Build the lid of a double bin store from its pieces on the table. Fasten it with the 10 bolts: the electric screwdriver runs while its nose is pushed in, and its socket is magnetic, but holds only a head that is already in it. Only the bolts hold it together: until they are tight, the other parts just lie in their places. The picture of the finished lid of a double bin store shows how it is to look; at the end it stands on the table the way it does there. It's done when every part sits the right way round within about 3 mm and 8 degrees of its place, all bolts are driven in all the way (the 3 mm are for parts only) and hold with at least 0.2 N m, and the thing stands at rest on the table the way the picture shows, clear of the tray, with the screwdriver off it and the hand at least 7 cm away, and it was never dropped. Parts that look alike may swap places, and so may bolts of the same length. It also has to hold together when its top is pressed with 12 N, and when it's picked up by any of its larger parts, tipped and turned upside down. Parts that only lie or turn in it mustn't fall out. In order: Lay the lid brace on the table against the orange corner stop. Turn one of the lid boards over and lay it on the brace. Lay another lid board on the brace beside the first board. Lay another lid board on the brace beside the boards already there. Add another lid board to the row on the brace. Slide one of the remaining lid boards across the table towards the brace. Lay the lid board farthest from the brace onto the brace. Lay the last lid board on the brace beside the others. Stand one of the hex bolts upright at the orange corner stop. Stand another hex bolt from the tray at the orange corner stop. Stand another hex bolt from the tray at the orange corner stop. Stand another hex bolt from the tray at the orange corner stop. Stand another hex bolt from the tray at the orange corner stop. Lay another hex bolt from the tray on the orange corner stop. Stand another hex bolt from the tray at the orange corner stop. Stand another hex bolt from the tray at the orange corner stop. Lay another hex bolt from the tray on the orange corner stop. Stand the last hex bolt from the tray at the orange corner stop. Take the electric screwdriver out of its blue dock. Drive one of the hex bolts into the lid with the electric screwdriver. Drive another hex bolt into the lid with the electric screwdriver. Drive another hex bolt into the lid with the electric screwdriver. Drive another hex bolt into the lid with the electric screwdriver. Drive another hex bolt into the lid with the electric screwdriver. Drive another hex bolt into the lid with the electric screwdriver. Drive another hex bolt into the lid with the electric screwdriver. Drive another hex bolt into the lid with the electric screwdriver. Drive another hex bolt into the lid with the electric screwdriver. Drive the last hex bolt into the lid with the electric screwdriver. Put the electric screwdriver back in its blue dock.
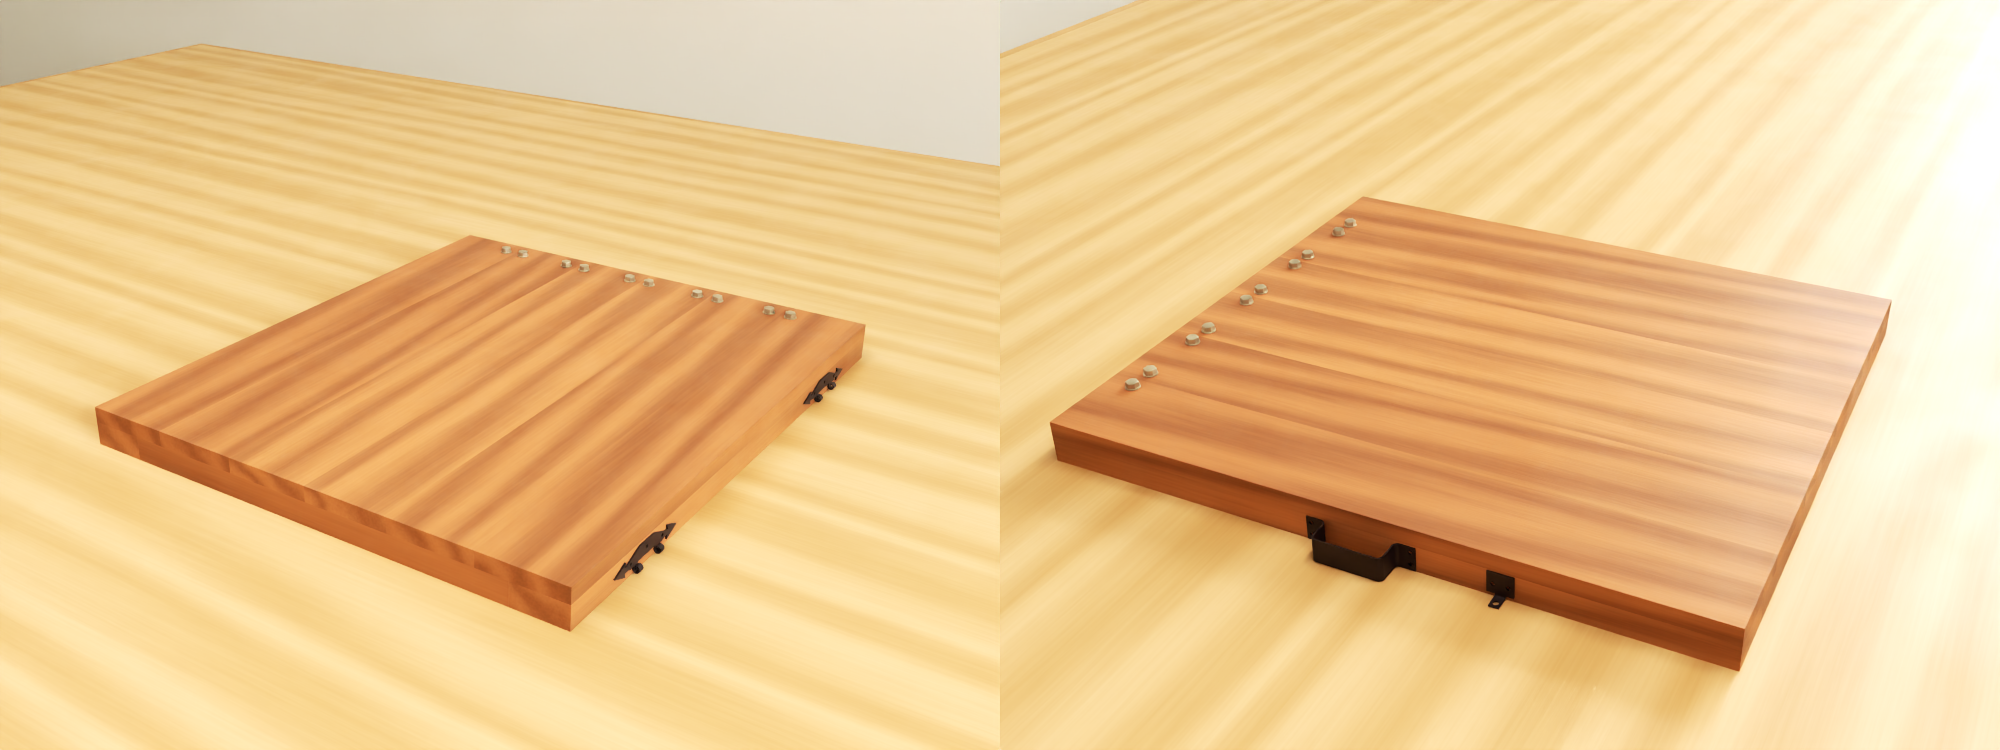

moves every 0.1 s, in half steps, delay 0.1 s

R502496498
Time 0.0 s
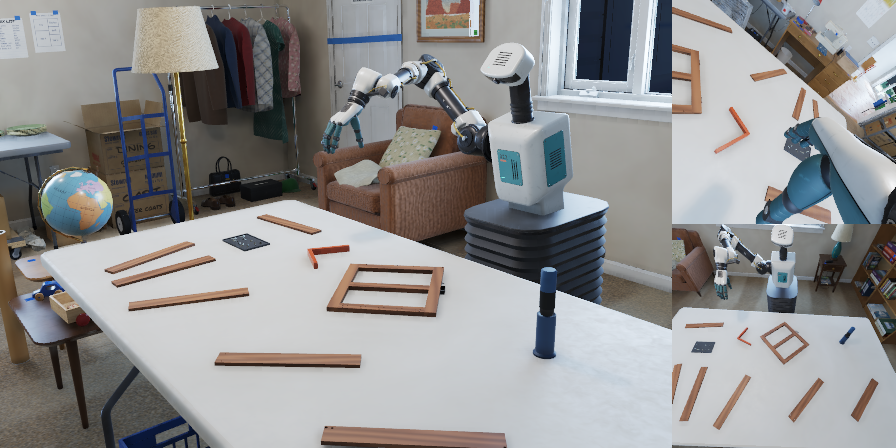C517 R502594770500600500419500441096t515488623i521606624m504606625r487607622l472604602e576544846

hold
hold
R504496500
hold
hold
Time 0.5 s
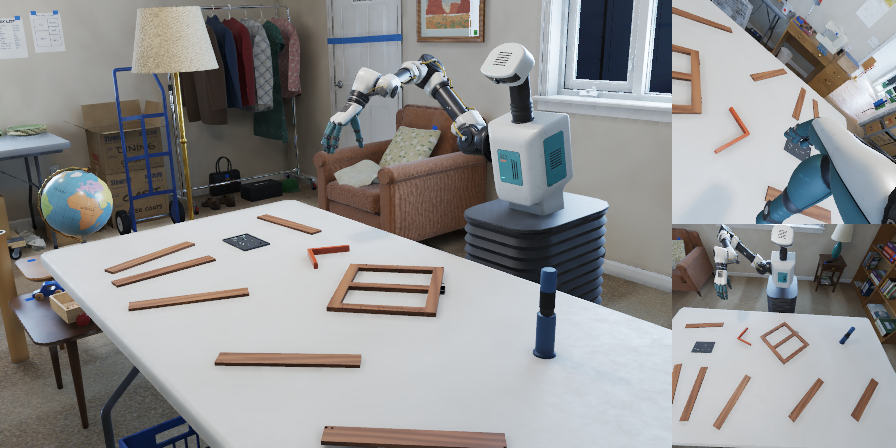C517 R502594770500600500419500441096t515488623i521606624m504606625r487607622l472604602e576544846

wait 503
Ri499500500m500490500r500497501
Ri497500500m500466493r500476499l501488505
Ri495500500m501445471r501442481l505457504
Ri495500500m502450457r502439455l507437481
Rm502472461r502460450l505449457
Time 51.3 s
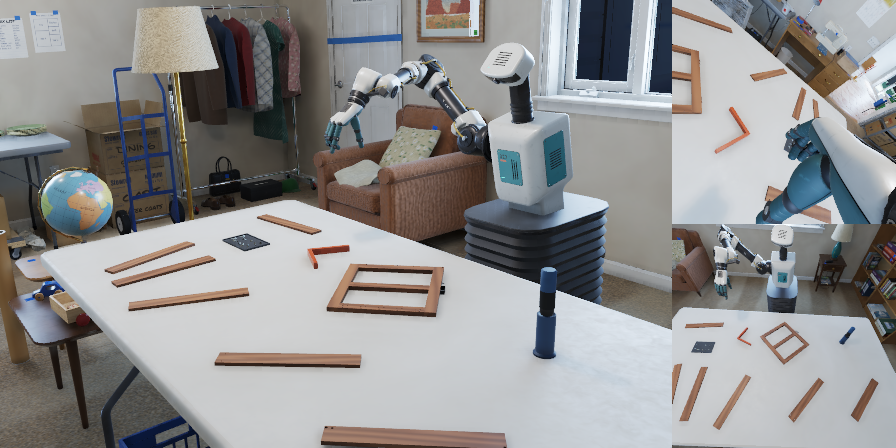C517 R502594770500600500419500441076t515488623i517605624m505553600r488552604l476562606e576544846

Rm501491479r502488466l503476457
Rm501498492
Rm500499494l501501491
Rr500500498
Rm500500497r500501496l500501497
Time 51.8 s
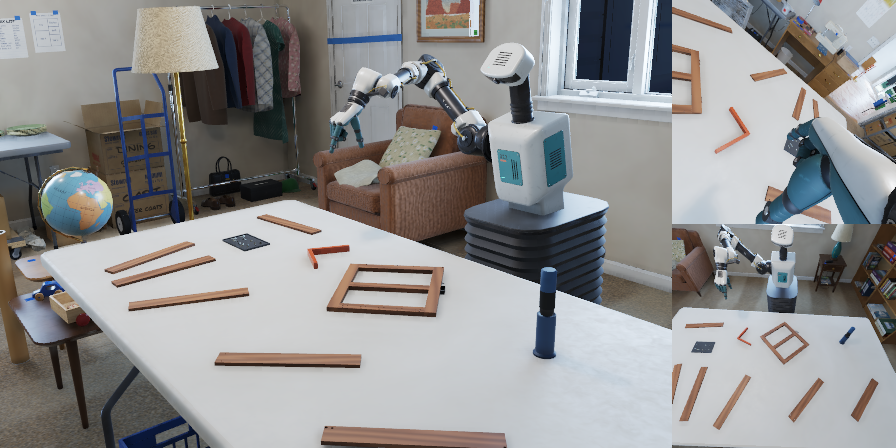C517 R502594770500600500419500441072t515488623i515605624m506543575r490540570l479539561e576544846

hold
Rr500500498l500500499
Rr500500499
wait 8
R498494498500502502500
R490490497498504504500
R482486495496506506500
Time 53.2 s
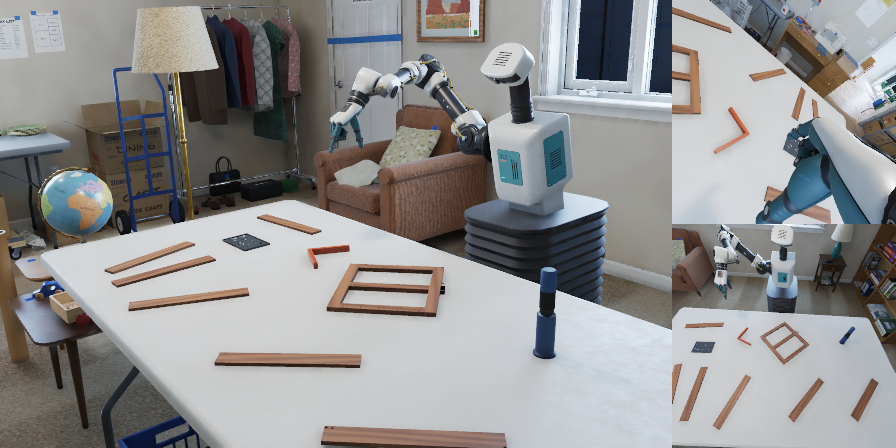C517 R501594770499600500418499442072t515488623i515605624m506544574r490540566l479539560e576543846

R472482494495508510500
R464478494493510514500
R455474491491510517500
R449470489487512519500
R443464488487512521500
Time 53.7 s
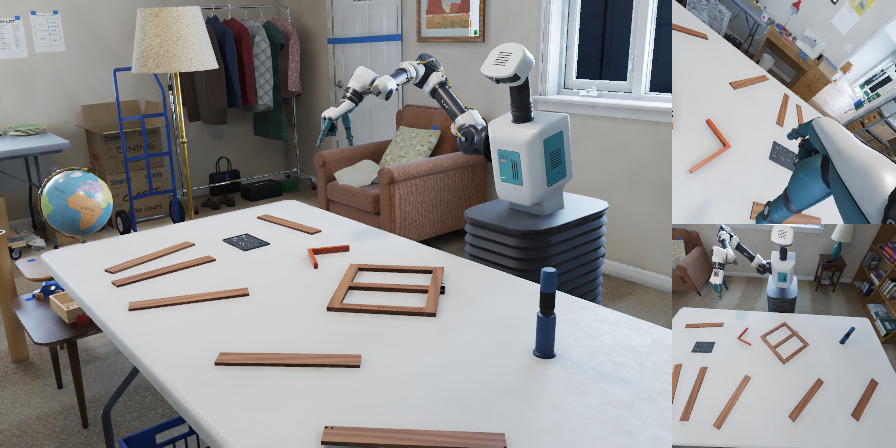C517 R490589768487599493415485450072t515488623i515605624m506544574r490540566l479539560e573543844

R443462486485510523500
R441458482484510525500
R440456478482508525500
R444456474484504525500
R448458469484500525500
